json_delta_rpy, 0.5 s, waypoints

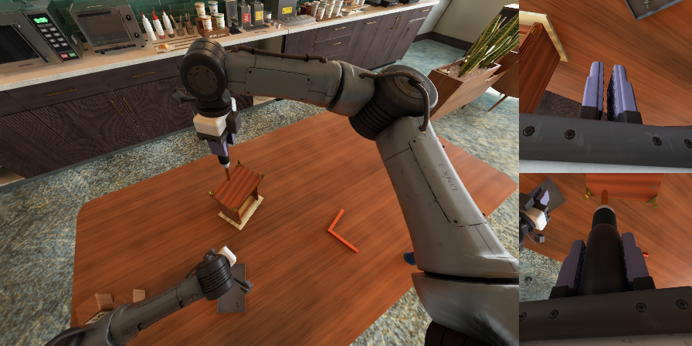R 543 -94 455, 1 1 -100, 73 -69 0, 34. L 385 30 125, 40 -5 -91, -30 94 -19, 9. Base. Head -27 54. Camera 225 -33 763, 52 -27 -81, -45 -89 0

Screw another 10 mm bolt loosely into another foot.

{"right": {"position": {"x": -0.1, "y": -0.1, "z": 0.8}, "rotation": {"roll": 0.2, "pitch": -0.1, "yaw": 0.0}, "grip": 0.00}, "left": {"position": {"x": -34.3, "y": 18.7, "z": -78.2}, "rotation": {"roll": 10.3, "pitch": 2.9, "yaw": -10.5}, "grip": 0.10}, "base": {"forward": -0.1, "left": 0.0, "turn_left": 0.0}, "head": {"pan": -0.1, "tilt": 0.0}}
